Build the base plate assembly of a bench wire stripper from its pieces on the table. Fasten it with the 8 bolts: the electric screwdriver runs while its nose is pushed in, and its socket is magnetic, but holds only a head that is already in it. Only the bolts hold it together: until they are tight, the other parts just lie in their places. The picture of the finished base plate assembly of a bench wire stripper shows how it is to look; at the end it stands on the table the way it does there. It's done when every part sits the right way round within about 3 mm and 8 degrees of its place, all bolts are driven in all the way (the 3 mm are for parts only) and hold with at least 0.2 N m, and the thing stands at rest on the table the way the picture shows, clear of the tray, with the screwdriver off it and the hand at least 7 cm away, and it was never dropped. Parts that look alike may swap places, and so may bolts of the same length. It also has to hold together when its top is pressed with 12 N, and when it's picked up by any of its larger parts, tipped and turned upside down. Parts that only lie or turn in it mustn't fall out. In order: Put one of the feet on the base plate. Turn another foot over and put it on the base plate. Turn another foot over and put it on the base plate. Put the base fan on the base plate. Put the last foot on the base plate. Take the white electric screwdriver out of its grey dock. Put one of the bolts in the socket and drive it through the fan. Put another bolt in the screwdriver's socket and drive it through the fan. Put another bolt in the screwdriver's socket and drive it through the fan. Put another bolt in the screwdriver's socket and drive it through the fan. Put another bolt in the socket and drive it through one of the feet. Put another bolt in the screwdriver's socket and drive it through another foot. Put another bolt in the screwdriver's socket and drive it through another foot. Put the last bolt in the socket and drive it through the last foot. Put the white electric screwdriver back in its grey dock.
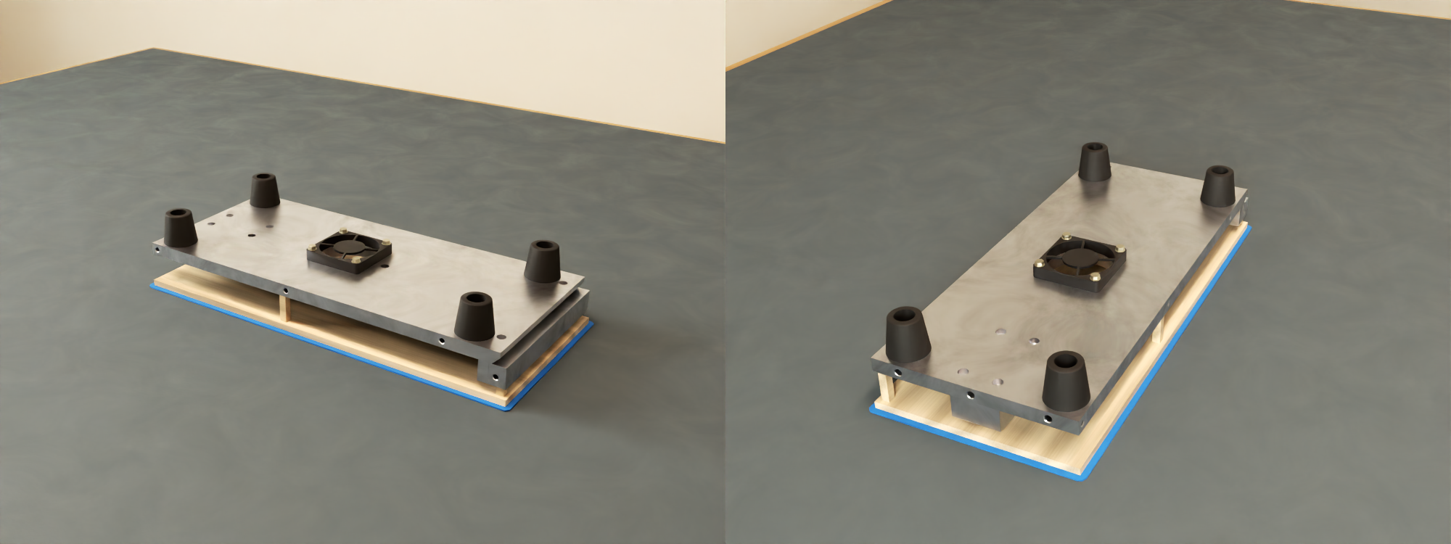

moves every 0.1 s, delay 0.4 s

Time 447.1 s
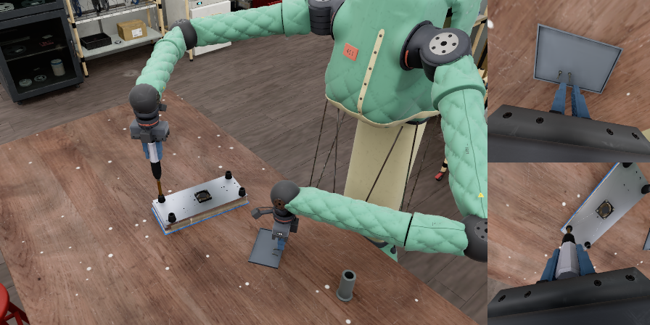C538 R424708519501600501599499487029e442652646 L528759469500600500527500596012e642688419

R501494501
R501495501
hold
R501496500
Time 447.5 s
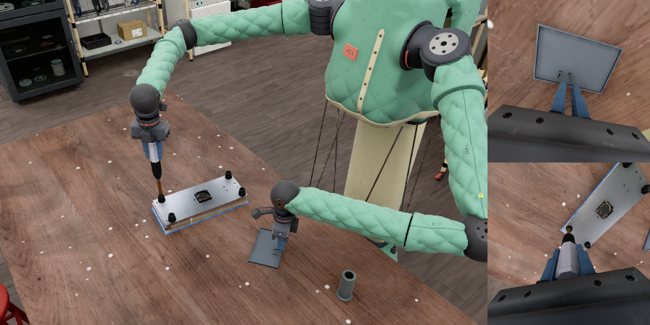C538 R424708519501600501599499487029e442652646 L527759469500600500527500596012e642688419

hold
hold
hold
hold
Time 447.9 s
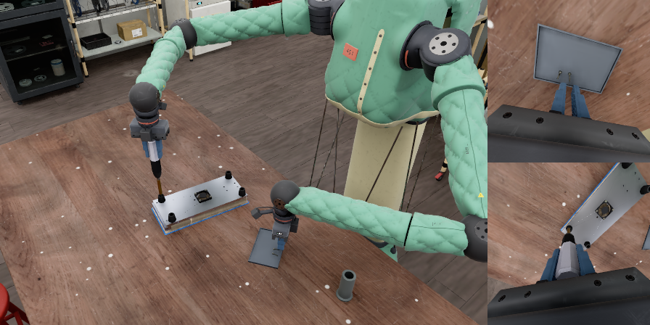C538 R424707519501600500599499487029e442651646 L528758469500600500527500596012e642688419

hold
hold
hold
hold
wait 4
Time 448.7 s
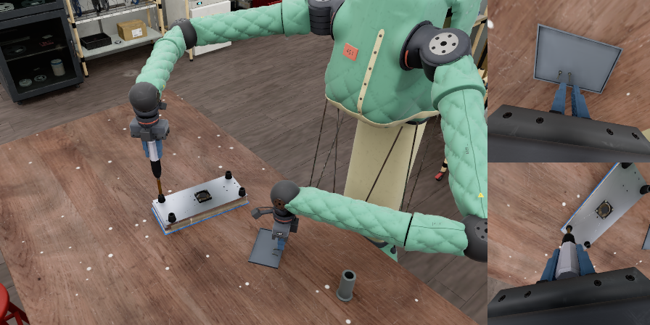C538 R424706519501600501599499487029e442651646 L527758469500600500527500596012e642688419

R501499500
R501500499
R501501499
R501501499
R501501500
R501500501
R501501501
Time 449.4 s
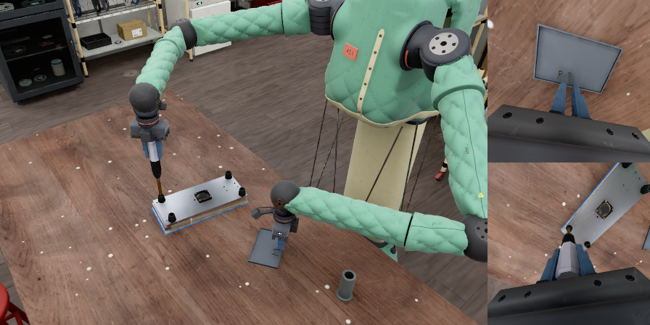C538 R424707519501600501599499487029e442651646 L528758469500600500527500596012e642688419

hold
hold
hold
hold
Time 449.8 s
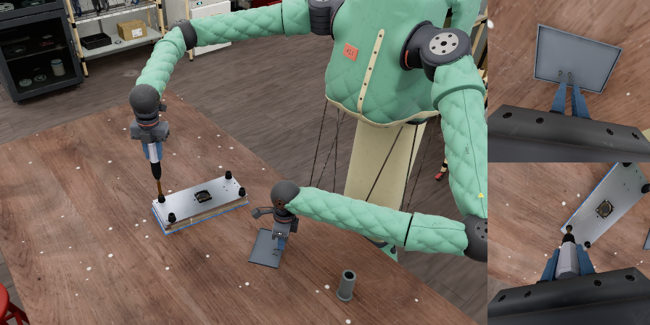C538 R424708519501600501599499487029e442652645 L528758469500600500527500596012e642688419

hold
R501499501
R501497501
R501496501
R502495500
R502494500
